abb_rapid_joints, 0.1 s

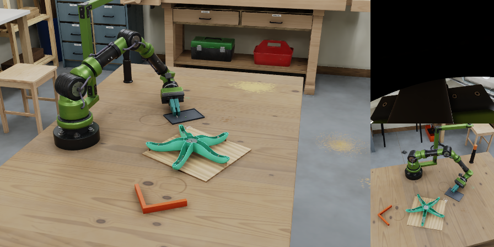R joints -63 64 3 74 -87 117 -69, 307 291 21, 41 -81 -41, 89 45 0, 6. Camera 788 -1380 809, -23 87 -44, 97 25 -1
MoveAbsJ [-63.3,64.4,2.8,74.4,-86.7,116.5,-68.8], vmax, fine, tool0;
g_MoveTo 5.9;

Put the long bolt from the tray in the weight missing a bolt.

MoveAbsJ [-63.3,64.4,2.9,74.4,-86.7,116.4,-68.7], vmax, fine, tool0;
g_MoveTo 0.2;
